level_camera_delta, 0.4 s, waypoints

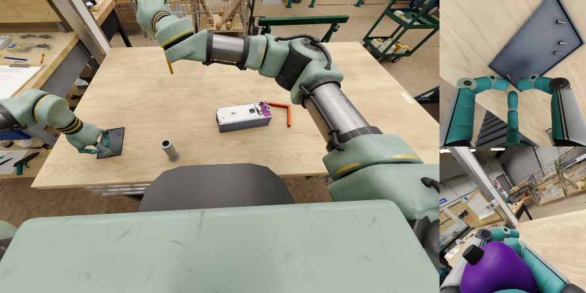R -217 168 555, -54 0 84, 38 89 25, 12, tips 0 4 135, -14 -8 57, 19 -12 85. L -463 527 279, 0 100 0, 9 0 100, 17, tips 0 17 132, 14 -8 132, -14 -8 133. Base. Camera 563, 0 87 49, 100 0 0

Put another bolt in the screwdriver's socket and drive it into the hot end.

R500499500499500500488t500502499i527520464m459514436 L502500501500525500500t500499500i499500500m501500500 B500500500
